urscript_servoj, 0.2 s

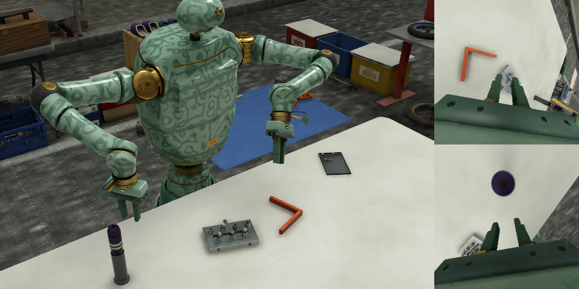R joints 36 105 -44 118 119 -83 -74, 328 -489 194, 1 0 -100, -90 -44 -1, 32. L joints 94 32 -94 119 76 -67 -54, 473 -4 226, 39 -47 -79, 7 -84 54, 21. Torso joints 314. Base. Camera 1303 -1056 1132, -62 58 -54, 69 72 -1
servoj([0.6236, 1.8366, -0.7720, 2.0657, 2.0702, -1.4404, -1.2928]) # right
rq_move(181) # right
servoj([1.6449, 0.5501, -1.6446, 2.0771, 1.3284, -1.1730, -0.9506]) # left
rq_move(205) # left
set_torso([0.314])
set_base([0.000, 0.000, 0.0000])

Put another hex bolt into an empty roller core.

servoj([0.6231, 1.8368, -0.7710, 2.0671, 2.0692, -1.4414, -1.2905]) # right
servoj([1.6646, 0.6290, -1.6412, 2.1161, 1.4141, -1.2503, -0.6513]) # left
set_base([0.000, 0.000, -0.0001])
